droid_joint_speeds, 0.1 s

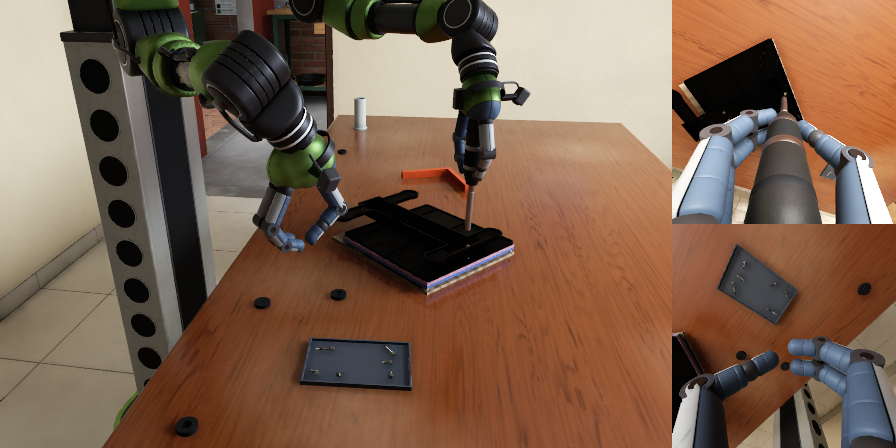R joints 41 -8 104 38 -94 92, 372 -393 171, -2 -5 -100, -65 -76 5, 9, tips 0 -14 130, 12 13 131, -12 13 131. L joints -29 23 68 25 -60 137, 574 -98 196, 0 1 -100, 42 -91 -1, 20, tips 0 21 145, 12 -16 146, -12 -17 146. Torso joints 798. Base. Camera 600 -1011 511, -25 87 -42, 96 27 -2

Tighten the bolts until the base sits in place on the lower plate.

[0.00, 0.00, -0.01, 0.00, 0.00, 0.00, 0.92, 0.000, 0.000, 0.000, 0.000, 0.000, 0.000, 0.000, 0.000, 0.000, 0.00, 0.01, -0.06, 0.02, 0.04, -0.03, 0.96, 0.000, 0.000, 0.000, 0.000, 0.000, 0.000, 0.000, 0.000, 0.000, 0.000, 0.000, 0.000, 0.00]
